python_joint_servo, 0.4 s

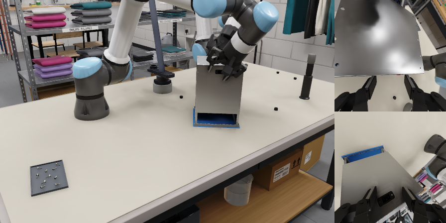R joints 16 26 76 62 76 -117, 486 -97 229, -66 6 -75, -60 -63 48, 60. L joints 17 -18 138 140 53 -11, 329 47 224, 9 -66 -75, -59 -64 49, 61. Camera 1220 -866 521, -74 54 -39, 59 81 0
right.servo_j([0.280, 0.445, 1.319, 1.085, 1.327, -2.044])
right.gripper.move(0.060)
left.servo_j([0.295, -0.316, 2.414, 2.447, 0.924, -0.186])
left.gripper.move(0.061)

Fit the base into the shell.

right.servo_j([0.281, 0.471, 1.357, 1.104, 1.299, -2.067])
right.gripper.move(0.058)
left.servo_j([0.312, -0.248, 2.415, 2.520, 0.941, -0.170])
left.gripper.move(0.059)
